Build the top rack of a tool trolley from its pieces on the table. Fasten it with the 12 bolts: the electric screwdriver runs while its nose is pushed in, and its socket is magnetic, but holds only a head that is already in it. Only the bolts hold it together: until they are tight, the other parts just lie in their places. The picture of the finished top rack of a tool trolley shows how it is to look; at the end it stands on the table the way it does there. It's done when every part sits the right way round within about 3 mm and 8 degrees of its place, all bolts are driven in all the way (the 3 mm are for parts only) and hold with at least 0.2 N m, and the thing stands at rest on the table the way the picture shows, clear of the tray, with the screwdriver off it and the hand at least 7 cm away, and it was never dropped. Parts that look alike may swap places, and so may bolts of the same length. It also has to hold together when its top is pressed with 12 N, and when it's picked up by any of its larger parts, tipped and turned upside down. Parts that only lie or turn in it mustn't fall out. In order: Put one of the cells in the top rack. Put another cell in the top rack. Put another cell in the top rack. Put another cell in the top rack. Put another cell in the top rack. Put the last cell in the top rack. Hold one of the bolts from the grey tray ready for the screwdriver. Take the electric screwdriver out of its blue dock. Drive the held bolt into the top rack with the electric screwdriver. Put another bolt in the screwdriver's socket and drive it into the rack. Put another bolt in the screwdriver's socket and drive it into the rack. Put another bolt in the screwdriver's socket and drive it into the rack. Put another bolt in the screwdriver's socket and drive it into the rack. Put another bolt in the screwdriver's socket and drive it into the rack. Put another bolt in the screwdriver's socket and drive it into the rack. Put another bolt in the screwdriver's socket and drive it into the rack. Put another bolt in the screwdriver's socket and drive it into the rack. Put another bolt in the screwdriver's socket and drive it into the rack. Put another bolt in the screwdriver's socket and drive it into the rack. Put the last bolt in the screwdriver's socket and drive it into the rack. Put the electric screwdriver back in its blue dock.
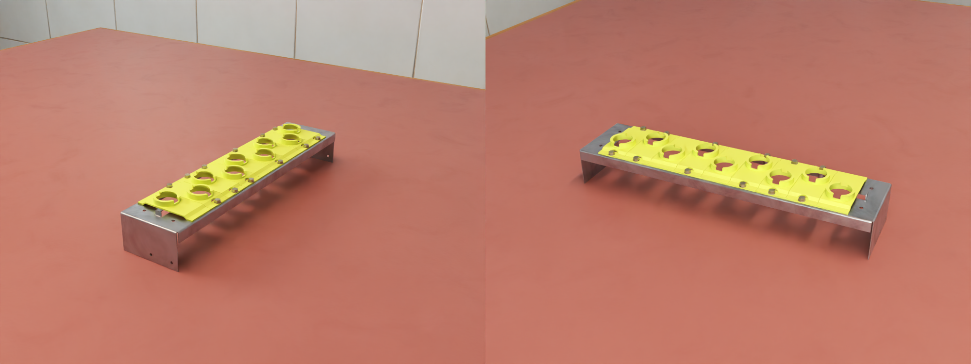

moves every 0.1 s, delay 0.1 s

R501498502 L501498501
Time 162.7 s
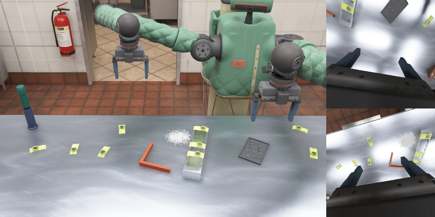C535 R467652516501600500600499500110e425621633 L587651441500600501600500499110e687648500

L501498501
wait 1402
R501499501
L501499502
hold
hold
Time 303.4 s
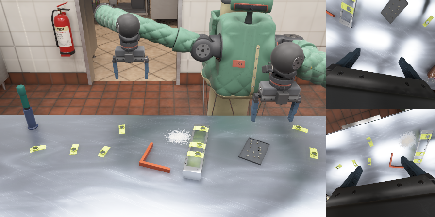C535 R467652516501600500600499500110e425621633 L587651442500600501600500499110e687648500

hold
hold
Re499494495 L501499501e496498499
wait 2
Re498495495 Le497499498
hold
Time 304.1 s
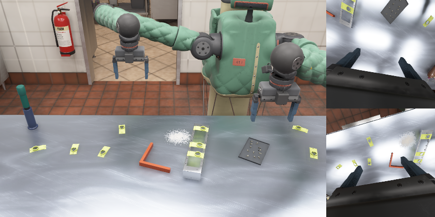C535 R467653516501600500600499500110e424620633 L587651441500600501600500499110e688647499

Re496491495 Le498494498
hold
Re496490494 Le498493498
R501500502e496492494
hold
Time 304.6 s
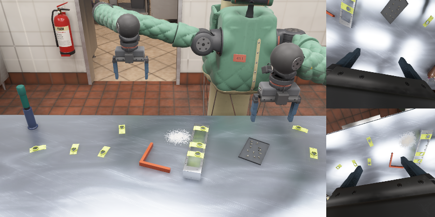C535 R467652515501600500600499500110e423617633 L587651441501600501600500500110e690643499

Re496491495 Le497496498
Re496490495 L501500501
Re495488494
hold
Re496491495 Le497495499
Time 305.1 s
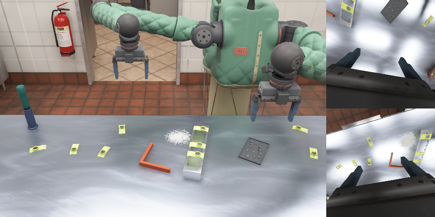C535 R467652515501600500600499500110e421615632 L587651441500600501600500499110e691639499

Re496490495 Le497493499
Re495487495 Le498489499
Re495490494 Le498492499
Re496489495 Le497492500
Re496487496 Le497491500
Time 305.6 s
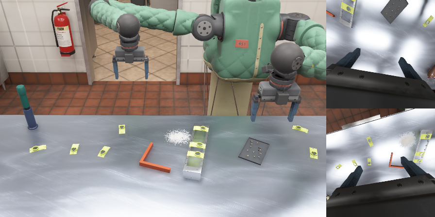C535 R467652515501600500600499500110e419612632 L587651441500600501600500500110e693634499

Re497484496 Le497491500
Re497482496 Le496491500
Re497481496 Le496490500
Re497483495 Le496490501
Re497485494 Le496490501
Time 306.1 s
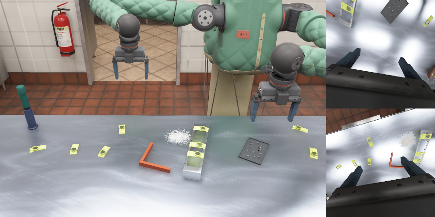C535 R467653515501600500600499499110e419599633 L587651441501600501600499500110e695629500

Re496487493 Le495490501
Re496488492 Le495489501
Re496490492 Le495490502
Re495492491 Le495490502
Re495494491 Le495490502
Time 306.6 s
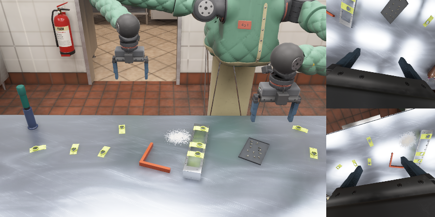C535 R466653515501600500600499499110e419586633 L587651441500600501600500499110e697623500

Re495496491 Le494490502
Re495498491 Le494490503
Re495499491 Le493489503
Re495500491 Le493489503
Re495501491 Le493490503
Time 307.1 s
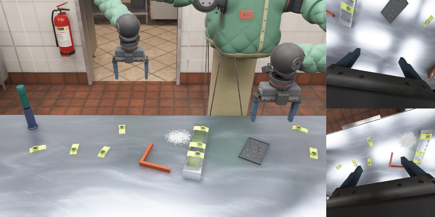C535 R466653515501600500600499500110e419576631 L587651441501600501600499500110e697617501

Re495503491 Le493490503
Re496505492 Le492490503
Re496506492 Le492491503
L501498502e492491503
Le492491502
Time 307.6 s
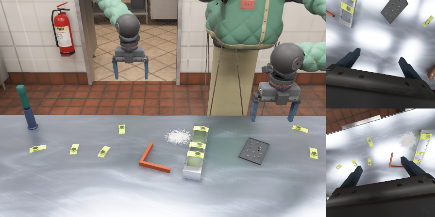C535 R466653515501600500600499499110e418569630 L587651441501600501600500500110e698611502

Le492492502
Le492492502
hold
L501498501e492493501
R501497502
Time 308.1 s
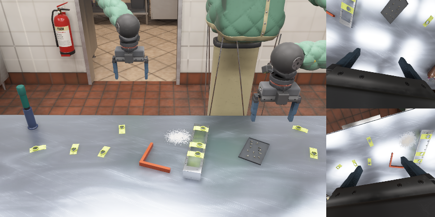C535 R466653516501600500600499500110e418565629 L587651441500600501600500500110e698608504

Le491491501
hold
L501496501e491493501
hold
Le491494500
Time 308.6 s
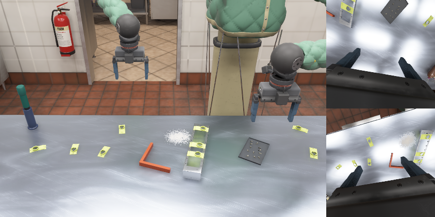C535 R466652515501600500600499500110e417562628 L587650441500600501600500499110e698604504

hold
hold
hold
hold
hold
hold
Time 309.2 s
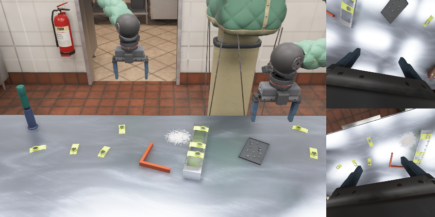C535 R466652516501600500600499500110e417562628 L587651441500600501600500500110e698603505

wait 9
B500499500
B500495500
B500488500
B500480500
B500473500
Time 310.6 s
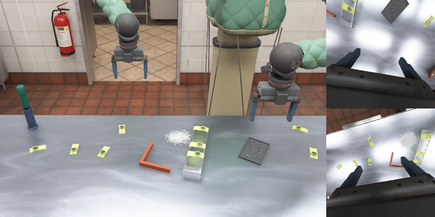C535 R465652516500600500600500500110e415561628 L585651441500600501600500500110e695603504

B500467500
B500461500
B500457500
B500455500
B500454500
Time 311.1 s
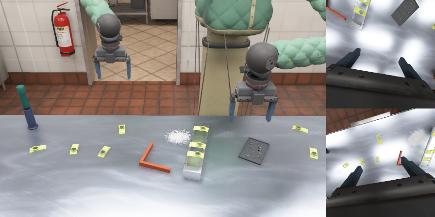C535 R444653516501600500600499500110e393561628 L565651442501600501600499499110e673603505

B500455500
B500456500
B500460499
B500462499
B500469500
